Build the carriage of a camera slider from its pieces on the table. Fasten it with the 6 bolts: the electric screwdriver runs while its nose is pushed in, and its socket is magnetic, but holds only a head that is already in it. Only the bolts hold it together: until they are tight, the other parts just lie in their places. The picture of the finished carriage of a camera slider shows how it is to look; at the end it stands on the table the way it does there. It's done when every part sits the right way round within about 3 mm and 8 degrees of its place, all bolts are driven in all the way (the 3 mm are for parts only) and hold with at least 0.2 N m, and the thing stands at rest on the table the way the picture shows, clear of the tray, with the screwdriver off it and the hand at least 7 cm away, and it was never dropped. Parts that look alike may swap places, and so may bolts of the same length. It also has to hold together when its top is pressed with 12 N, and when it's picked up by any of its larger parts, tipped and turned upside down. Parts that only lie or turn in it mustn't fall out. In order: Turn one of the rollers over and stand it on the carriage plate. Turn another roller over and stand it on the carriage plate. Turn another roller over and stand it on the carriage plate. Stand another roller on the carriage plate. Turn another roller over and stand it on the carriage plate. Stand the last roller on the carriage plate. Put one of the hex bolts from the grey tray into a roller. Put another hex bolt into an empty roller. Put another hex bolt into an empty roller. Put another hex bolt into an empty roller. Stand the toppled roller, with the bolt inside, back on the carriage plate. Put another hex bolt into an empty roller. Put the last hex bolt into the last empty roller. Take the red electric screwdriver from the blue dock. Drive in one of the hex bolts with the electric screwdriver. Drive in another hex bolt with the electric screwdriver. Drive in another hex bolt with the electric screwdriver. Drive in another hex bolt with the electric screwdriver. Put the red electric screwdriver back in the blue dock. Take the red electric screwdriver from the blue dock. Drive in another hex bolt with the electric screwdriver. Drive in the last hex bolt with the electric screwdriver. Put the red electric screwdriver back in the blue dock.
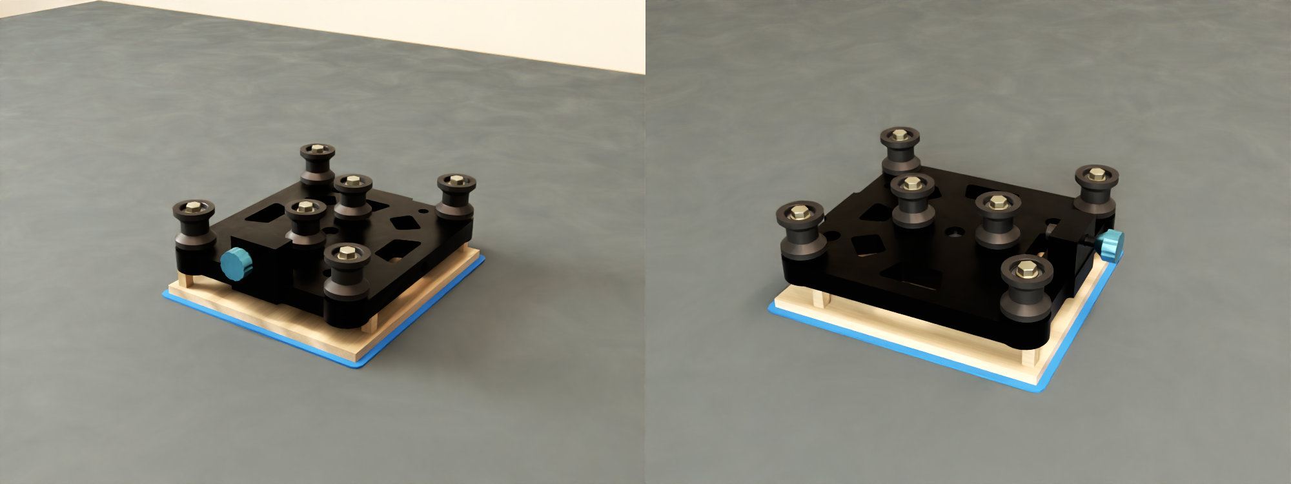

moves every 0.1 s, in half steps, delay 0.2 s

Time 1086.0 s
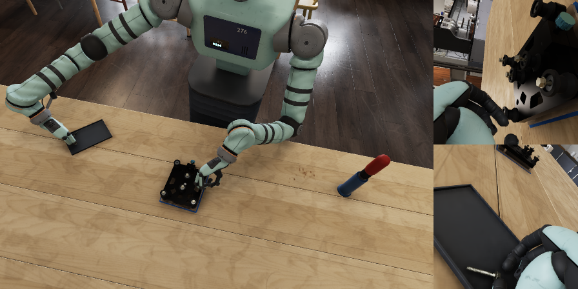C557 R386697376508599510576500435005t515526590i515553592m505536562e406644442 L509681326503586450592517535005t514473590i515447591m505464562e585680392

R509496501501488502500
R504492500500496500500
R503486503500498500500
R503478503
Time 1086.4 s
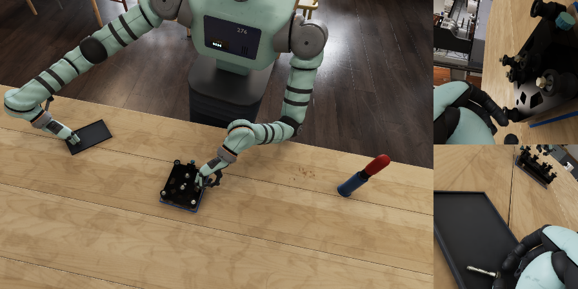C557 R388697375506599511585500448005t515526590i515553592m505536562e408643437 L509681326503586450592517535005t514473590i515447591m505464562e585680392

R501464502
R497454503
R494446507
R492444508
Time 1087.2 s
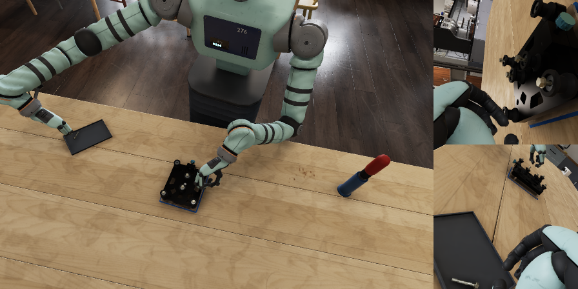C557 R386682376506599511586500449005t515526590i515553592m505536562e404637440 L509681326503586450592517535005t514473590i515447591m505464562e585680392

hold
hold
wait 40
R503500503500498500500
R506506504500494500500
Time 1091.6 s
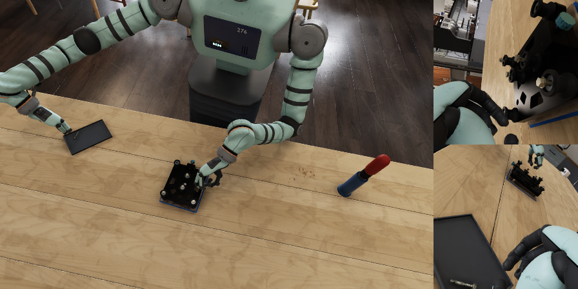C557 R386681376506599511586500449005t515526590i515553592m505536562e404637440 L509681326503586450592517535005t514473590i515447591m505464562e585680392

R509520507500484500500
R511534511500476500500
R511542511500476500500
R510542509501480502500
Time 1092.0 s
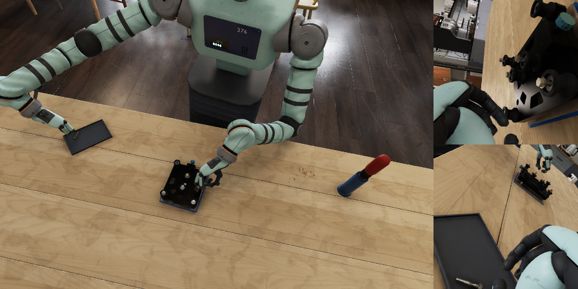C557 R386684377506599511589500454005t515526590i515553592m505536562e404638439 L509681326503586450592517535005t514473590i515447591m505464562e585680392

R509534507501486502500
R506526504
R503518503
R502510504
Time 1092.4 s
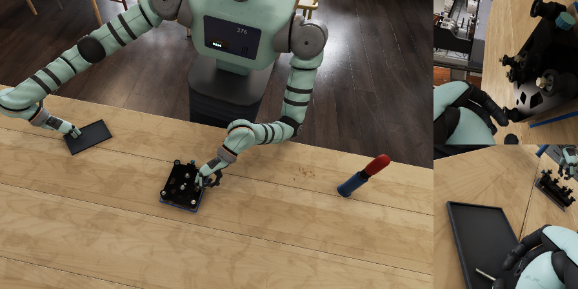C557 R388693379504599512595500468005t515526590i515553592m505536562e407641435 L509681326503586450592517535005t514473590i515447591m505464562e585680392

R503504501
R504500500
hold
R503498503
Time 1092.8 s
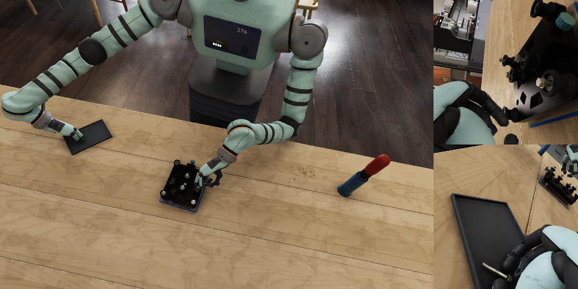C557 R388697379504599512595500468005t515526590i515553592m505536562e408642433 L509681326503586450592517535005t514473590i515447591m505464562e585680392

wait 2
Rt500499500
Rt500502500i500498500
hold
Rt500504499i500496499m500500498
Rt501505498i501495498m500500497
hold
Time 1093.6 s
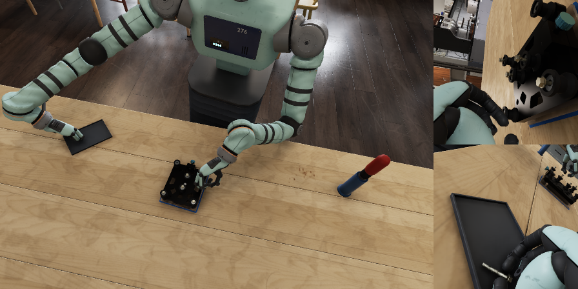C557 R388697379504599512595500468003t515528590i515551591m505536562e409642433 L509681326503586450592517535005t514473590i515447591m505464562e585680392

Rt500503499m500500497
Rt500502500i500498500
Rt500502500i500498500m500500497
R503496501t500503500i500498500
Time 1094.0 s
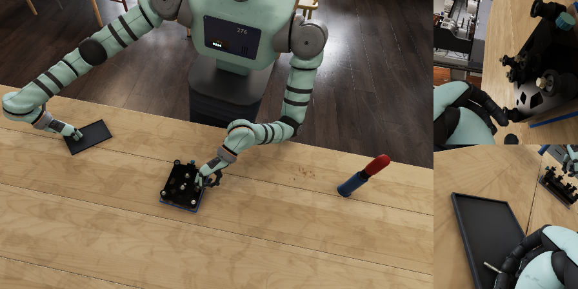C557 R388697379504599513595500468000t515532588i516547590m505536558e409642433 L509681326503586450592517535005t514473590i515447591m505464562e585680392

R503498501i500497499m500500497
Rt500502500i500498500
R503498503t500501500i500499500m500501498
Rm500501500
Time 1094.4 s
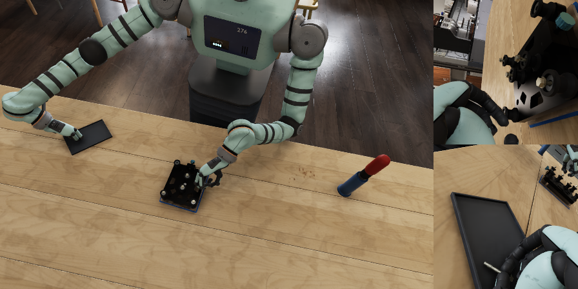C557 R388697379504599512595500468000t515533589i516546590m505537555e409642433 L509681326503586450592517535005t514473590i515447591m505464562e585680392

Rt500503499i500497499
Rm500500499
hold
Rt501504499i501497499
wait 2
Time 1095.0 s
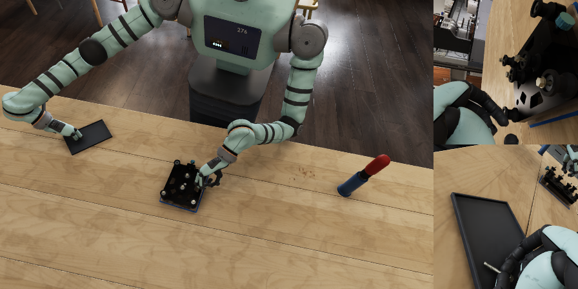C557 R388697379504599512595500468000t515534589i516545590m505537553e409642433 L509681326503586450592517535005t514473590i515447591m505464562e585680392

Rt500503499e508508492
hold
Rt500502499i500497499m500501500
Ri500498499
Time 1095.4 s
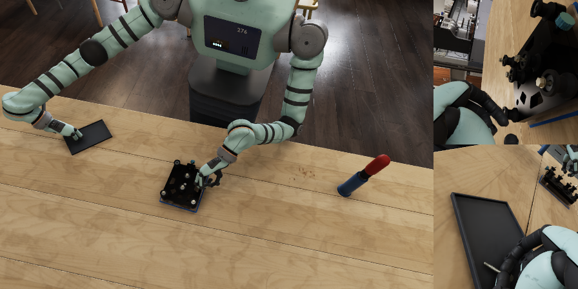C557 R388697379504599512595500468000t515534589i517545590m505537553e409642433 L509681326503586450592517535005t514473590i515447591m505464562e585680392

R503494503
R503490503m500500501
R503484501
R503478501
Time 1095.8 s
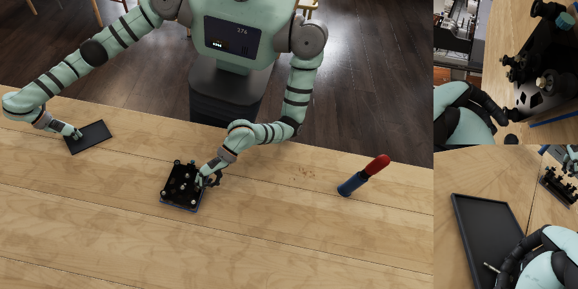C557 R388697379504599513595500468000t515534589i516546590m505538553e409643433 L509681326503586450592517535005t514473590i515447591m505464562e585680392

R503474501
R503474503m500499501
R505480502t500502500
R503486501
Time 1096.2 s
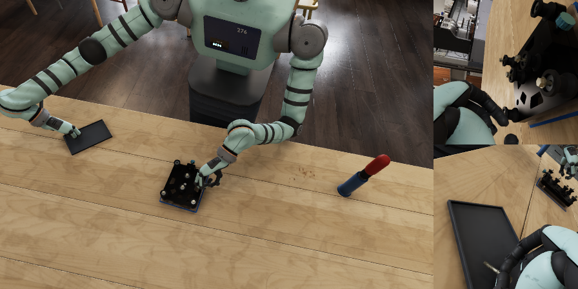C557 R388693379504599512595501468000t515534589i516546591m505538554e408642434 L509681326503586450592517535005t514473590i515447591m505464562e585680392

R503490501
hold
R503496503
hold
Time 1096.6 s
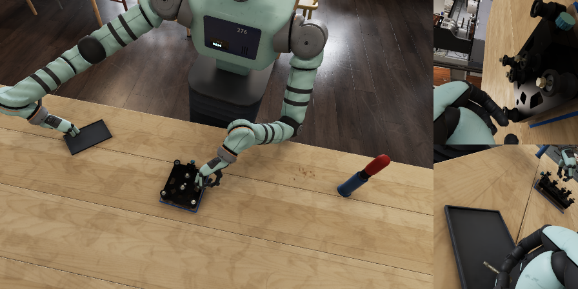C557 R388691379504599512595500468000t515534590i516546591m505537555e407641435 L509681326503586450592517535005t514473590i515447591m505464562e585680392

hold
hold
hold
Rt501502499
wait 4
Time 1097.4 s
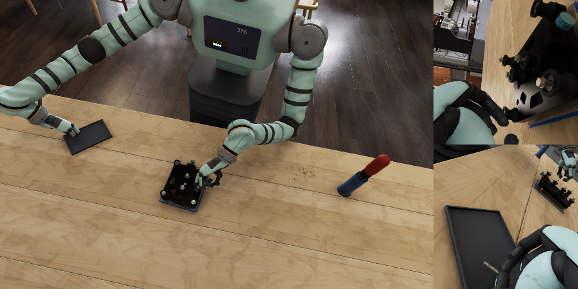C557 R388691379504599512595500468000t515534590i516546591m505537555e407641435 L509681326503586450592517535005t514473590i515447591m505464562e585680392

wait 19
R503494501 L499496503
R503492501 L495494504499502503500
R509486501498498501500 L489488509498506510500
R521478498494494502500 L481482517494508518500
